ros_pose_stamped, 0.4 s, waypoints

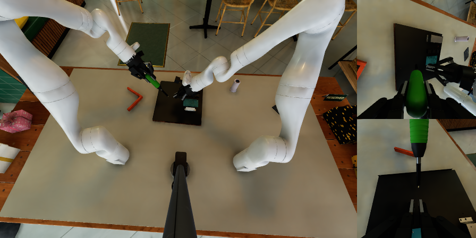R 411 38 103, 9 63 -77, 99 -16 -1, 8. L 441 188 207, -9 -54 -84, 1 -84 54, 31. Camera -97 3 805, 45 2 -89, 5 -100 0
right_pose: {position: {x: 0.4115, y: 0.0378, z: 0.1029}, orientation: {x: -0.718, y: -0.610, z: -0.252, w: 0.222}}
right_gripper: {position: 0.0080}
left_pose: {position: {x: 0.4411, y: 0.1877, z: 0.2069}, orientation: {x: 0.959, y: -0.007, z: -0.045, w: 0.280}}
left_gripper: {position: 0.0313}

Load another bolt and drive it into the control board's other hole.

right_pose: {position: {x: 0.4099, y: -0.1050, z: 0.0937}, orientation: {x: -0.740, y: -0.620, z: -0.195, w: 0.175}}
right_gripper: {position: 0.0096}
left_pose: {position: {x: 0.4166, y: 0.0873, z: 0.2179}, orientation: {x: 0.990, y: -0.007, z: -0.022, w: 0.137}}
left_gripper: {position: 0.0217}
